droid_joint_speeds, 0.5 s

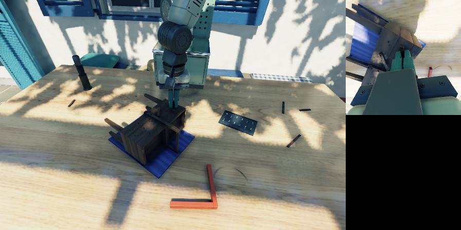R joints -39 39 -40 133 59 28 119, 346 2 144, 0 0 -100, -19 98 0, 8. Camera 816 61 502, -74 -9 -66, -14 99 1

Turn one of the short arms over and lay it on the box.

[0.04, 0.03, 0.04, -0.01, 0.05, -0.02, -0.05, 0.95]
